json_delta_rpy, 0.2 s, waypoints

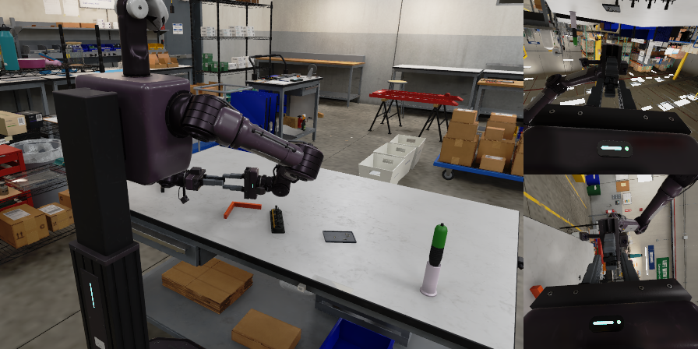R 394 -34 190, -42 91 0, 1 0 100, 33. L 385 -16 190, 42 -91 0, 91 42 0, 25. Base. Camera -655 -864 719, 79 51 -35, 55 -84 2

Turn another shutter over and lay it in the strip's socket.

{"right": {"position": {"x": -1.1, "y": 1.3, "z": 0.0}, "rotation": {"roll": -0.1, "pitch": 0.0, "yaw": 0.0}}, "left": {"position": {"x": 0.0, "y": -0.3, "z": 0.0}, "grip": 0.11}, "base": {"forward": 0.0, "left": -0.2, "turn_left": 0.0}}
